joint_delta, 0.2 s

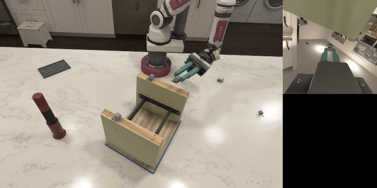R joints -47 40 134 -132 120 -61, 365 40 253, 73 -67 12, 67 70 -25, 14. Camera 796 -96 610, -69 2 -72, -1 100 4

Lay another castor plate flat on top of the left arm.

R479549549381545525486
